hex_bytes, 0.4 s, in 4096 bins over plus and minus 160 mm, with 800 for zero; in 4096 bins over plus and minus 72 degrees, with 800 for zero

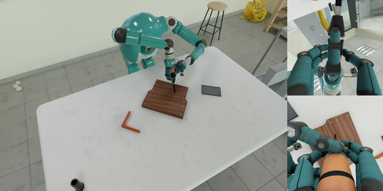R 193 870 887, 19 90 -38, -67 -17 -73, 26, tips 0 -22 145, 12 22 146, -12 19 146. L 188 831 904, -67 -16 -73, 72 -39 -57, 29, tips 0 24 145, 12 -22 146, -12 -22 146. Base. Camera 1065, -1 77 64, 100 1 0

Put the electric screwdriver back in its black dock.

7FE7FF80B800800800B8780077581F80088481180086A80F800800800800800800E27800800800800800800800800800800800800
